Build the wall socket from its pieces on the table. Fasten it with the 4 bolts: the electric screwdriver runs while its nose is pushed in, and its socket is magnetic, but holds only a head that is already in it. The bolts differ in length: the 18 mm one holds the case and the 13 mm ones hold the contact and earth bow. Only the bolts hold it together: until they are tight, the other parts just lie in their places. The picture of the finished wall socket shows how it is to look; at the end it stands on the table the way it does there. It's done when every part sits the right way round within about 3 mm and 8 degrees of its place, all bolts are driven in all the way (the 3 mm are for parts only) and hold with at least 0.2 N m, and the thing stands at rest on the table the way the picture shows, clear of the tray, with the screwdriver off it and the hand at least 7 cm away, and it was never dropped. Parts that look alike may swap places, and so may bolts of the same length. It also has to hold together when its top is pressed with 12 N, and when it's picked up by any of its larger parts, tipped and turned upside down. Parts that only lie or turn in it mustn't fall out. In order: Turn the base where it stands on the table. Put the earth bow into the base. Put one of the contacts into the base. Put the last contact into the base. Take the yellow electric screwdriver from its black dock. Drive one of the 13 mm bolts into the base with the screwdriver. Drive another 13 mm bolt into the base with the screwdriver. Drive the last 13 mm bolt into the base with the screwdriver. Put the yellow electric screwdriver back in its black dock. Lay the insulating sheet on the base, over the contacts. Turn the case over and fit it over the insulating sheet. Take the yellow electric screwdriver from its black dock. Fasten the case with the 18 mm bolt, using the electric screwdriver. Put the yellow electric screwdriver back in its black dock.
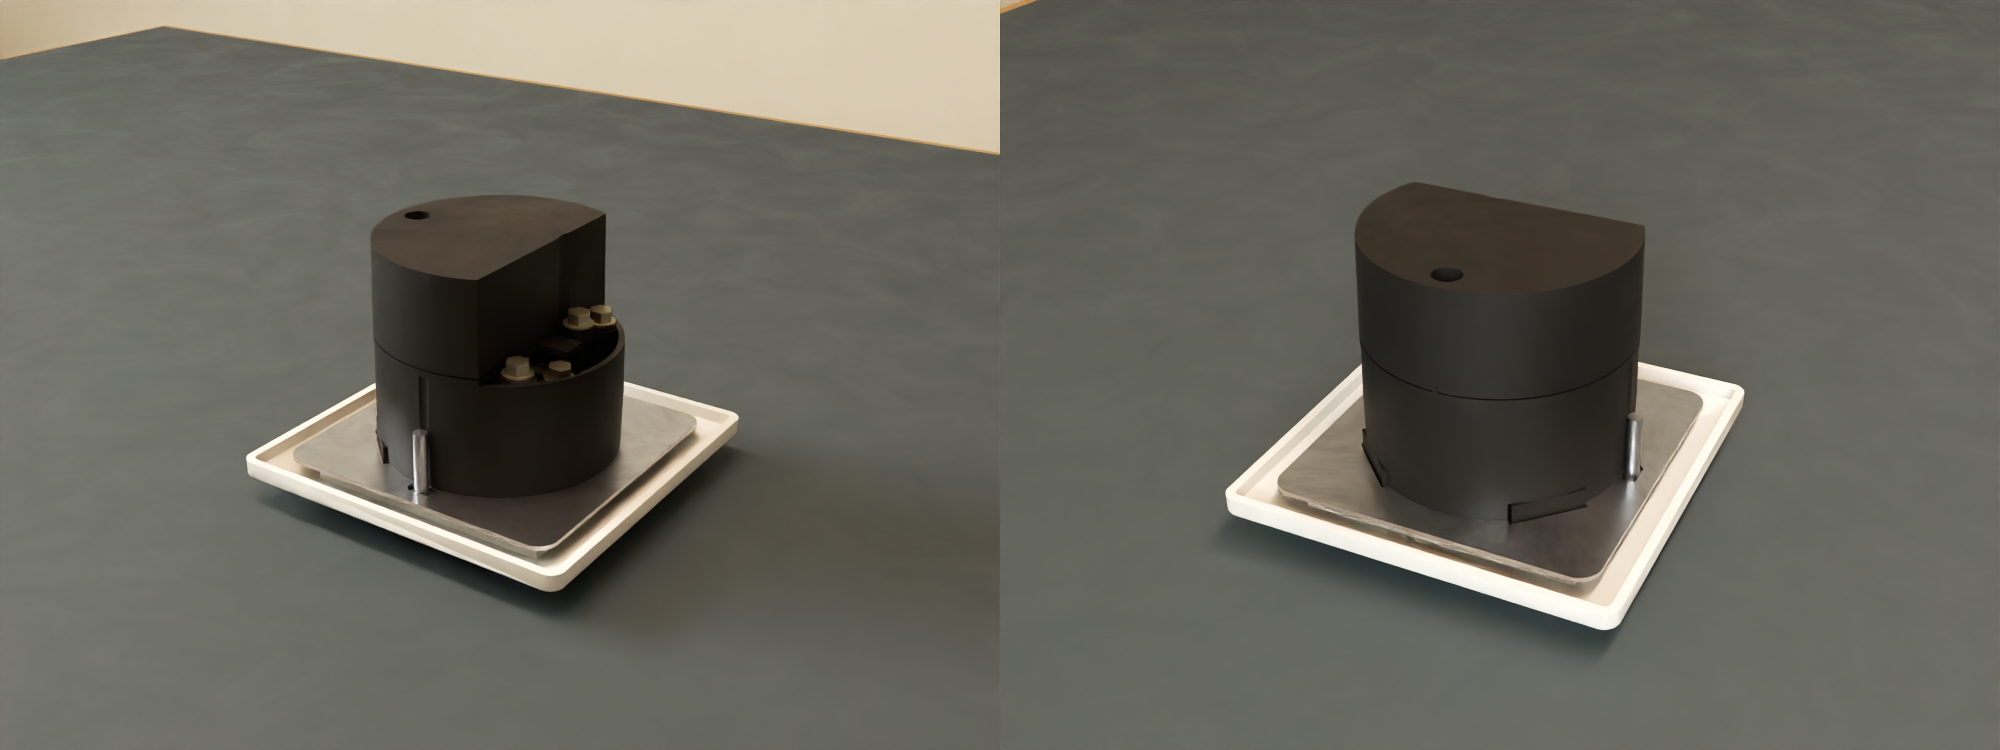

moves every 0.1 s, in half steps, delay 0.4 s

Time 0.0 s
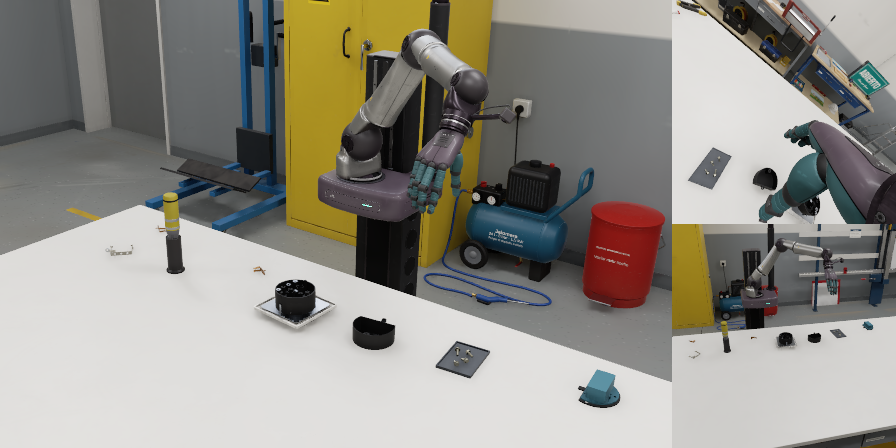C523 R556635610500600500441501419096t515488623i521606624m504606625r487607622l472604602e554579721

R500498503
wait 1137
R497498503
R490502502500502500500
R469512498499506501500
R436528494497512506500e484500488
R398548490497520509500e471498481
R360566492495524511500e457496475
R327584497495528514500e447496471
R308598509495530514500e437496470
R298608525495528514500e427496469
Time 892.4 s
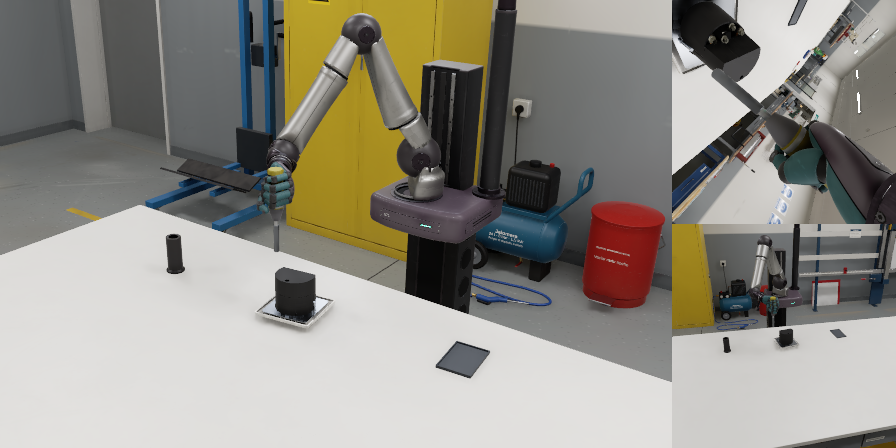C523 R455653650434506425575515435000t536562603i520534573m505535574r491528569l480528569e518571726

R387498586500530500500
R389498585500532500500
R390498586500532500500r499512481
R390496586500532500500l497513479
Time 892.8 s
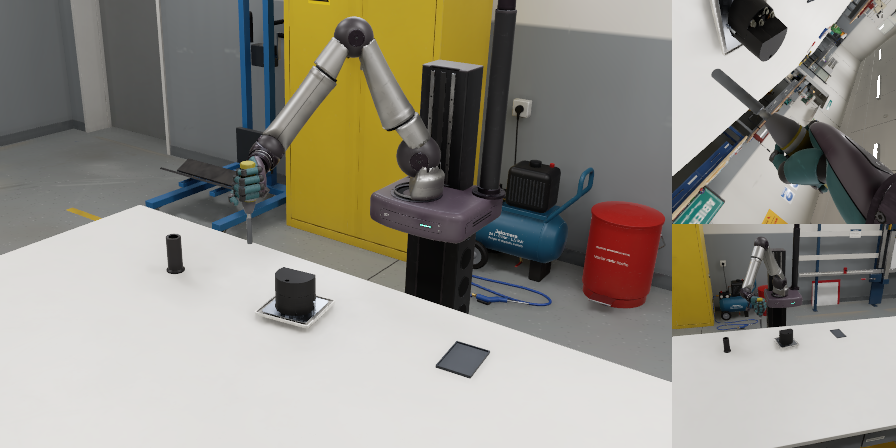C523 R437654664423506437563515424000t536562603i520534573m505535574r491528569l480528569e513574730

R390496586500530500500
R396496583501530499500
R406498576501526499500e471526519
R422498564501522499500l498513479
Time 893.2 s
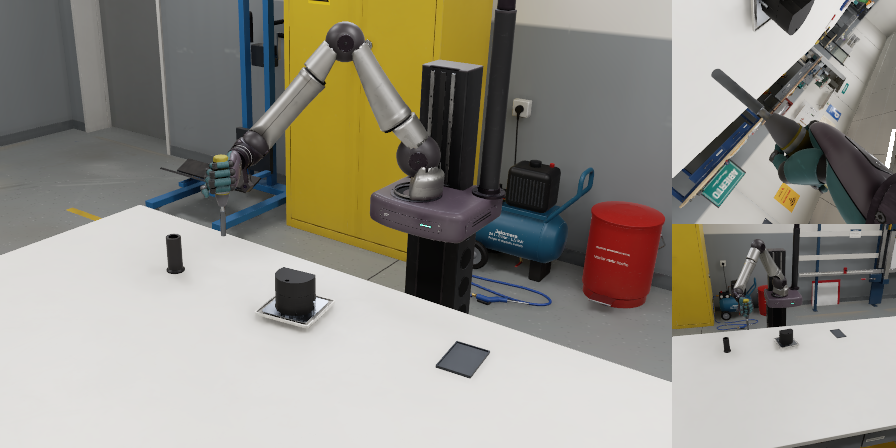C523 R418654678413505451549514414000t536562603i520534573m505535574r491528569l480528569e508577733

R445496547500518500500i501511481
R465494531
hold
R496496507
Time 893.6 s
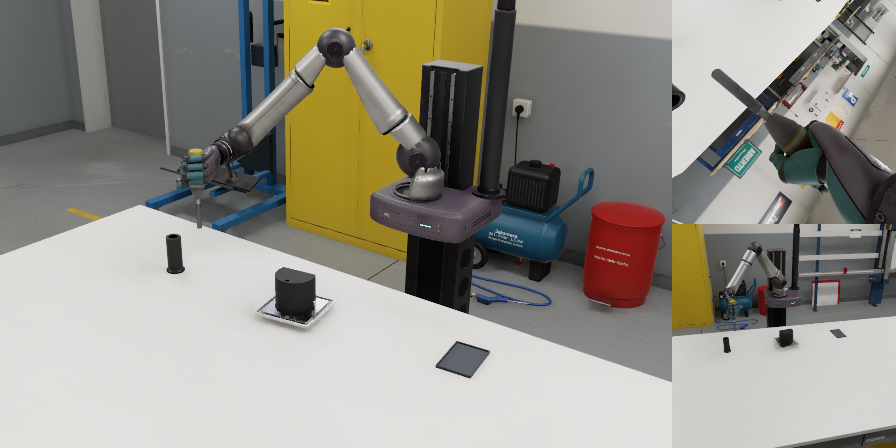C523 R400654692407506465536515408000t536562603i520534573m505535574r491528569l479528568e503582735

Rt499511493
hold
hold
hold
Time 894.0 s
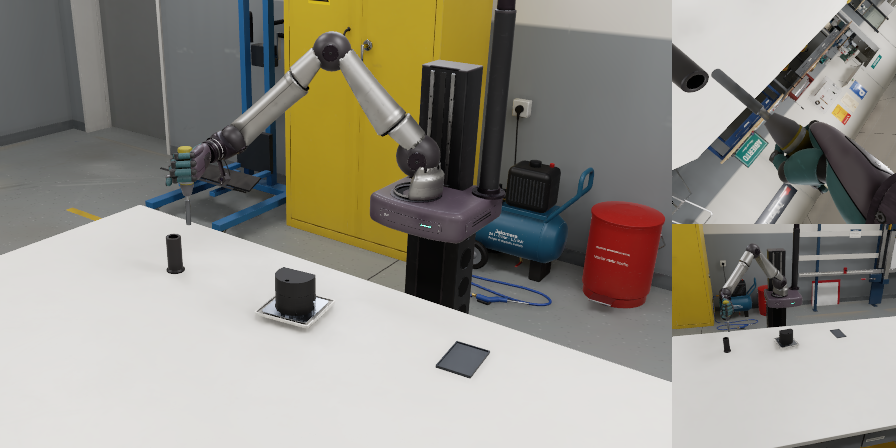C523 R394654697405505471530515406000t536562603i519534573m505535574r491528569l480528568e500584737

hold
hold
R503496500500500497500i502511481
hold
Rt498511494
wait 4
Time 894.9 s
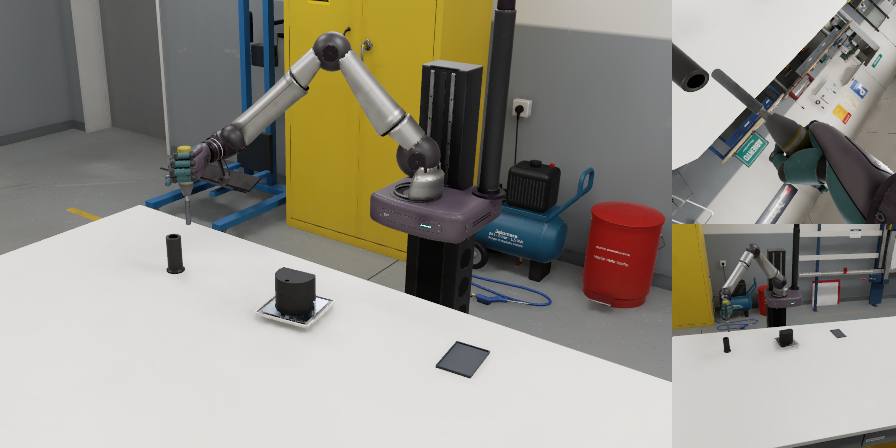C523 R394654697404506471530514406000t536562604i519534573m505535574r491528569l480528568e500584737

hold
hold
Rt497512492
hold
hold
hold
hold
Rr498512482
Rt498511493
Rl499513478
hold
hold
Rl498513479
hold
hold
Rr499512482
hold
hold
Ri502510481
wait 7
Rl497513479
hold
hold
Rl498513479
hold
R503498500
R499498499
R490502496
R479504493
R467510491
R460516490m501508476
R460524490
R467536491
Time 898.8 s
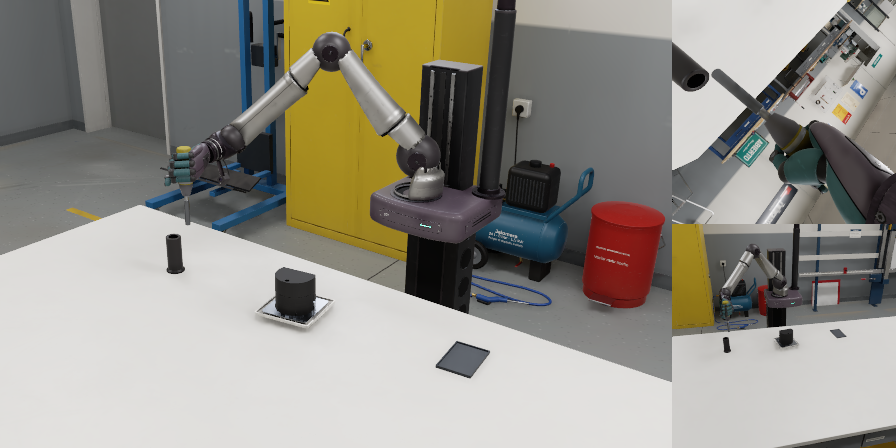C523 R393654697404506471530514406000t536562603i519534573m505535574r491528569l480527568e500585737

R476544493
R486554495
R494562497
R500570497
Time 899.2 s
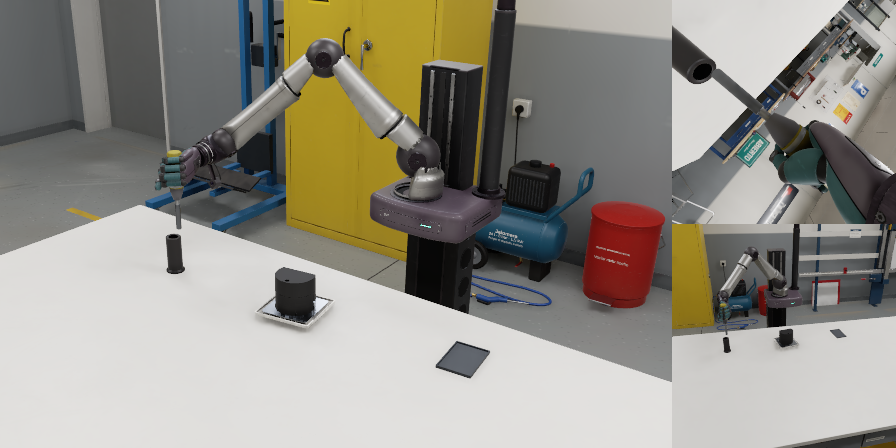C523 R387657695405506471530514406000t536563603i520534573m506535574r491528569l480527568e495589736

R503570500m500509477l498514479
R503564500
R503554500
R504540501r498512481
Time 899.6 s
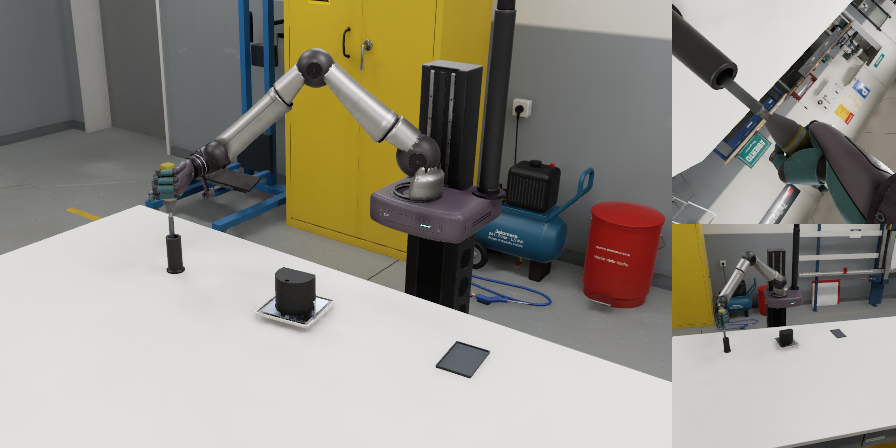C523 R383665694405506471530514406000t536563603i520534573m506534574r491528569l480527568e489595736

R504526501
R504512501
Rm499509477
hold
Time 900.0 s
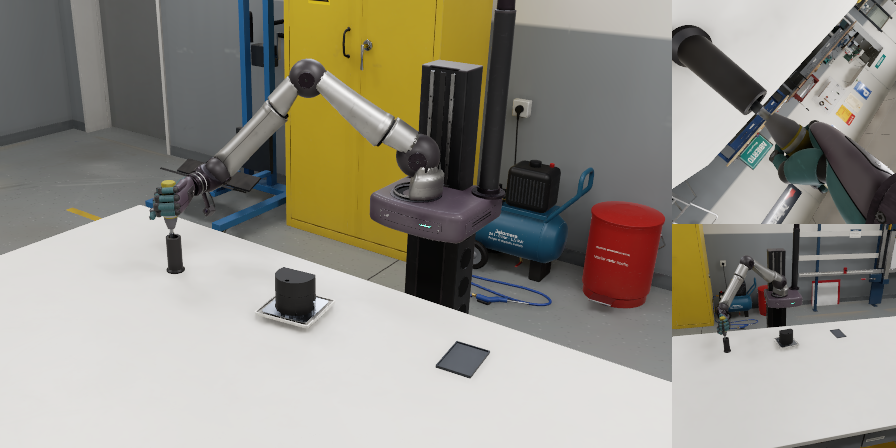C523 R383676694405506471530514406000t536563603i520534573m506534574r491528569l480528568e485602737

Rl498513479
hold
hold
hold
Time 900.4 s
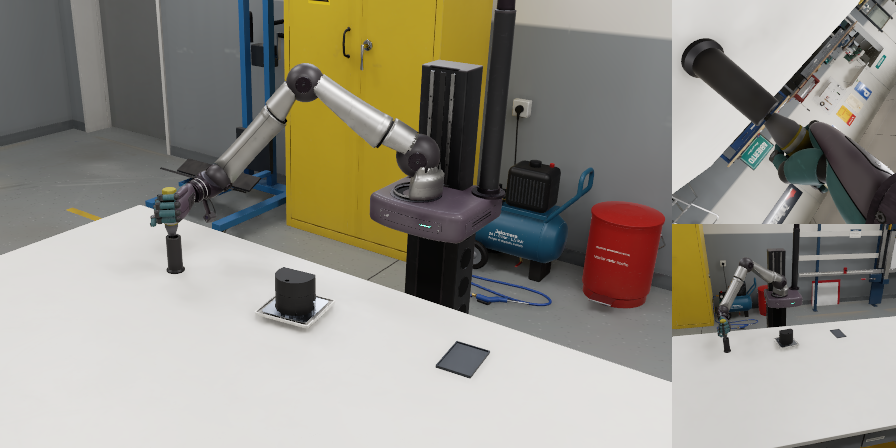C523 R383680694404506471530514406000t536563603i520534573m506534574r491528569l480528568e483604737

R503498500r499512481
R504500498
R506502500m500509477
R506506500
R504508501t499511493
R504510501
R503510500
R503510500
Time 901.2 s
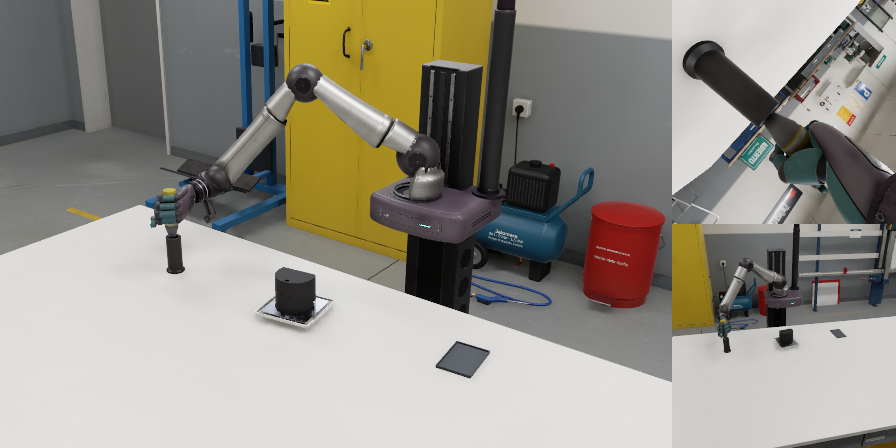C523 R383681694404506471530514406000t536563603i519534573m505534574r491528569l480528568e483604737

R501510501e495510509
R503496500e500500500
R501494501t498511493
hold
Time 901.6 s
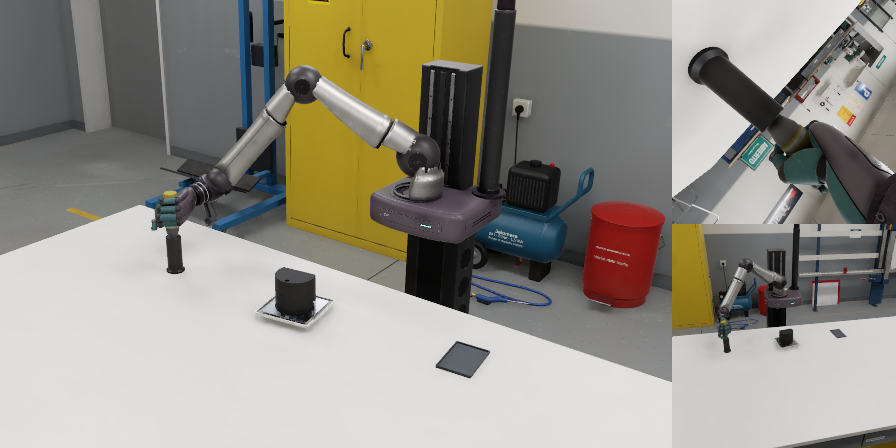C523 R384683694404506471530514406000t537563603i520534573m505534574r491528569l480528568e482605737

R501494501
Rt497511494r499512482
hold
hold
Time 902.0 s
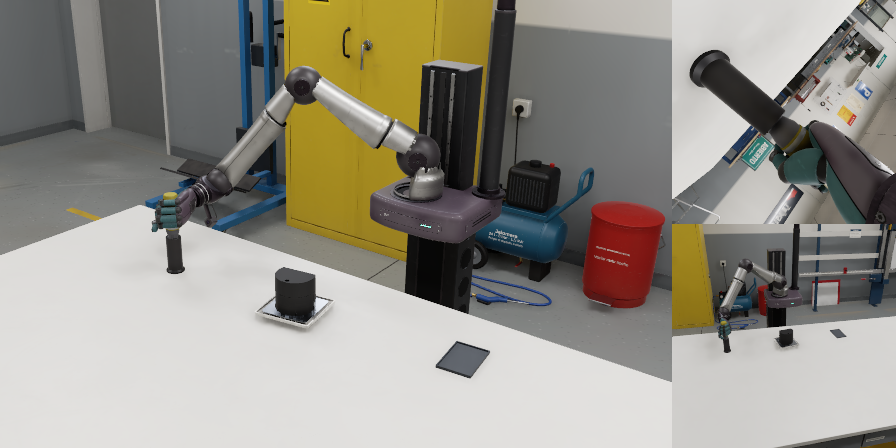C523 R384683694404506471529514405000t537563603i520534573m505534574r491528569l480528568e482606737

R501496501500500500500t498503498i501506492m500505491r499507491l498509487
Rt499496505i501502506m500502499r499506493
Rt496479517i501509533m500508519r499503505l500504494
Rt490451521i502537550m499534543r497521538l499507515
Rt483440513i503564543m499555546r496549550l496532536
Rt488458504i501555518m499560528r497570540l493566531
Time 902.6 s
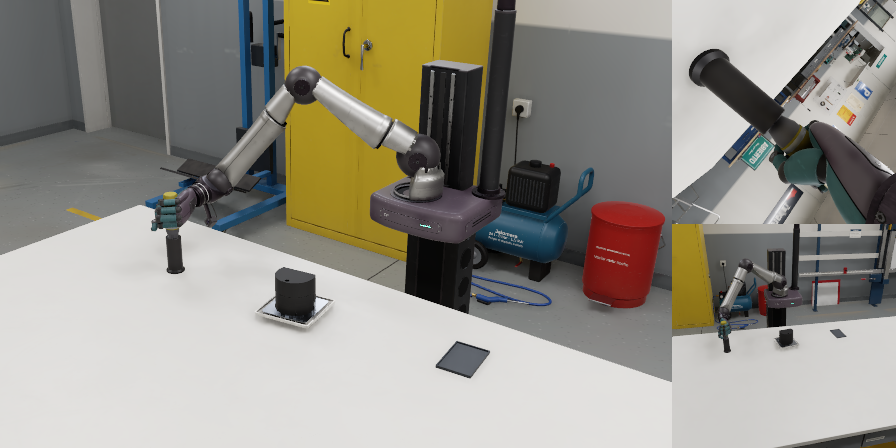C523 R384683694404506471529514405000t536561605i520535574m505535575r491529571l479529570e482606737

Rt489472496i499531499m500532507r499550514l495560516
Ri499513497m500517500l499538497
Rm500508499r500512497l500515494
Rt498497499i500504499r500509498l500508496
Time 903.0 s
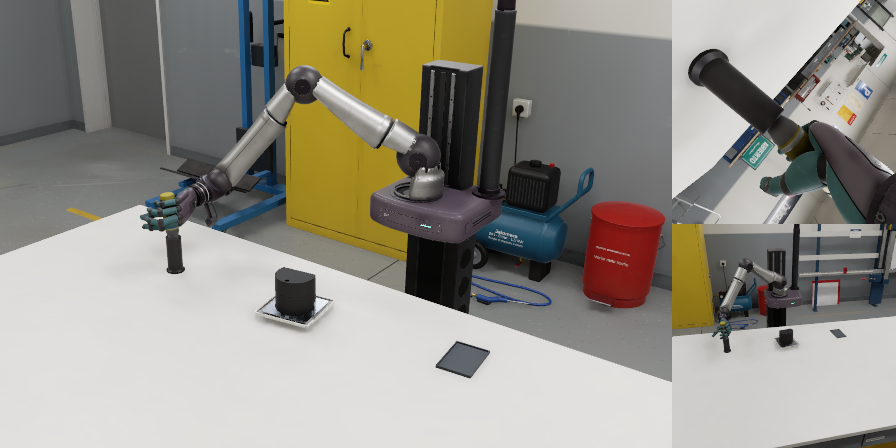C523 R384683694404506471529514405059t523507627i522585628m504578624r487562618l476548600e482606737

hold
R503500503m500501500
R504500504
R511498505
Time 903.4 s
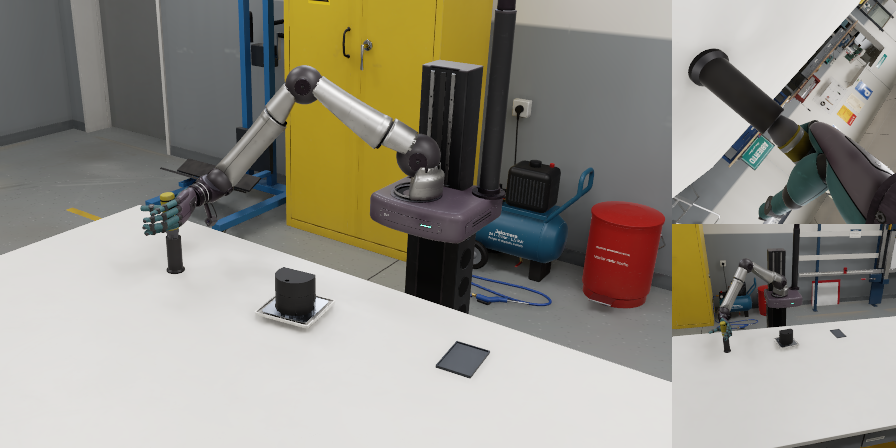C523 R384683694404506471529514405096t516489623i521605624m504604625r487603622l472601604e482606737

R520498508
R536496512
R553494514
R566494518
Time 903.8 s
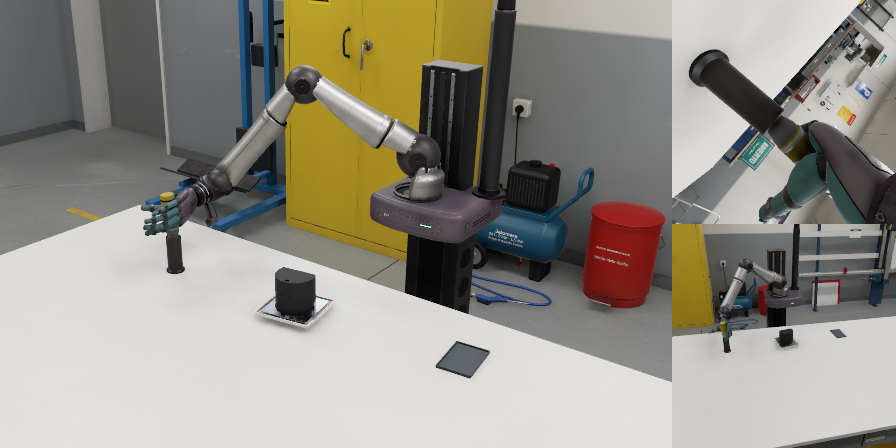C523 R384683694404506471529514405096t515488623i521606624m504606625r487607621l472605602e482606737

R577494521
R583490524
R581484525
R573478522
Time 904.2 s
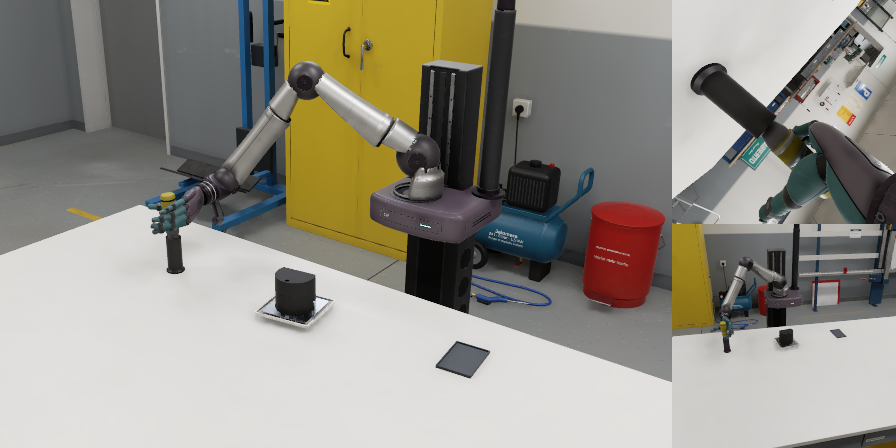C523 R389683696404506471529514405096t515488623i521606624m504606625r487607621l472605602e484603738

R558476517
R540474513
R524476507
R513480504
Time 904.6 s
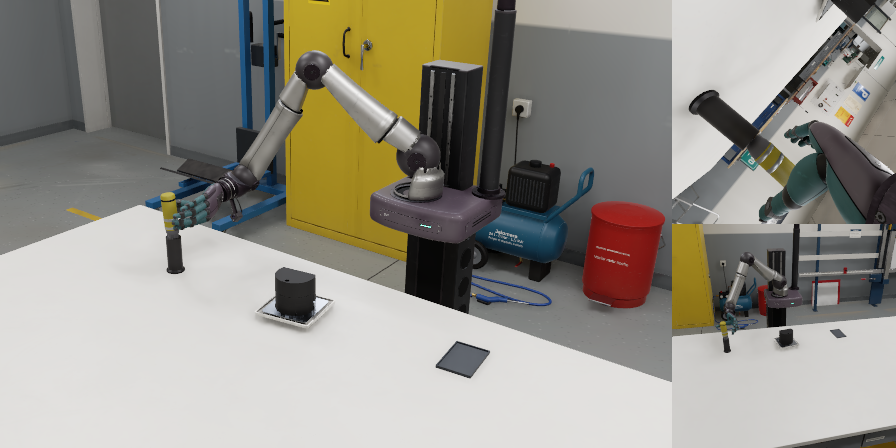C523 R400681699404506471529514405096t515488623i521606624m504606625r487607621l472605602e489597740

hold
hold
hold
hold
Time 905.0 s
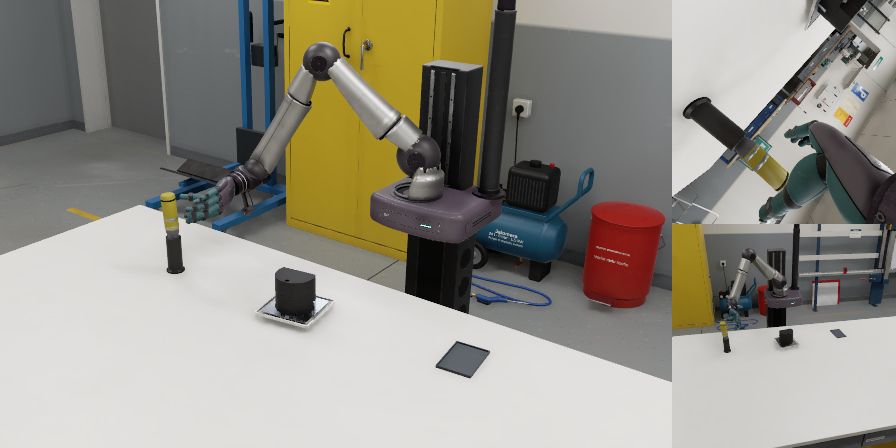C523 R408677702404506471529514405096t515488623i521606624m504606625r487607621l472605602e493591741

hold
hold
hold
hold
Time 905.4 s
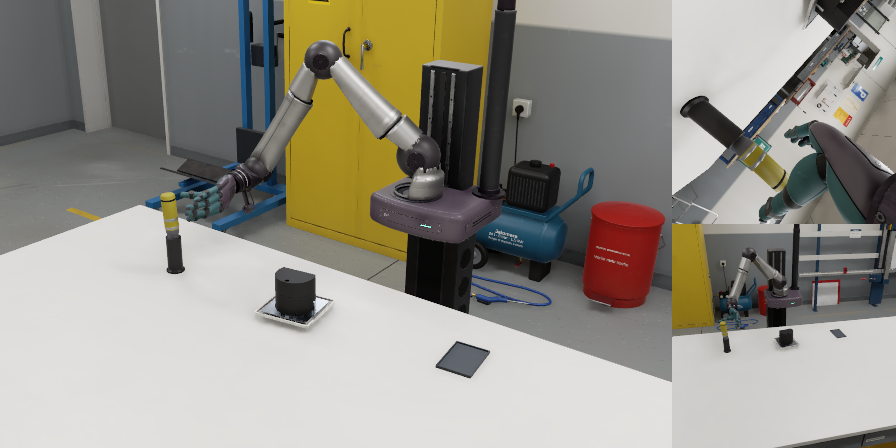C523 R408676702404506471529514405096t515488623i521606624m504606625r487607621l472605602e495590740

hold
hold
hold
hold
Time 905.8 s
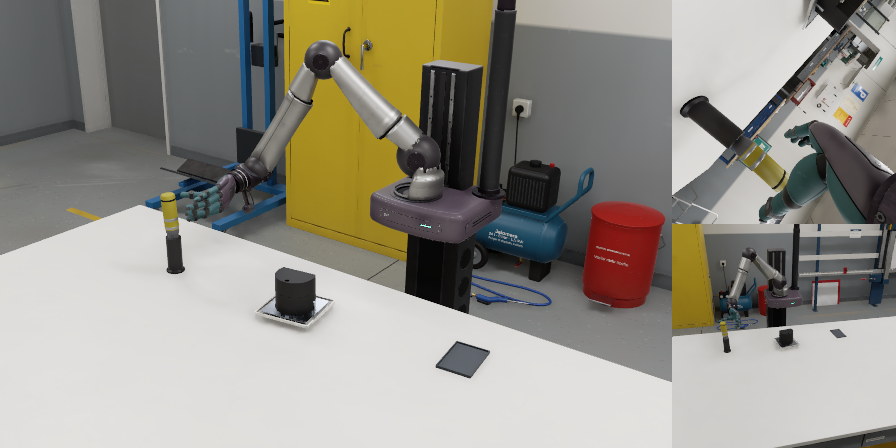C523 R408676702404506471529514405096t515488623i521606624m504606625r487607621l472605602e495590740

hold
hold
hold
hold
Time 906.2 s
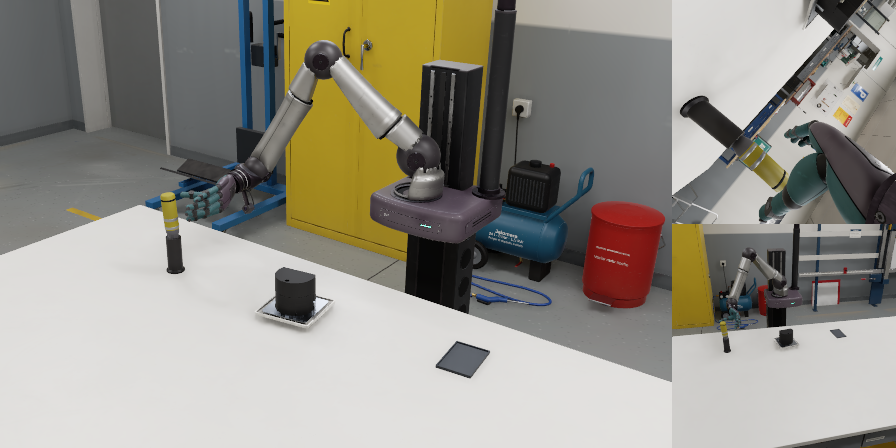C523 R408676702404506471529514405096t515488623i521606624m504606625r487607621l472605602e495590740

done
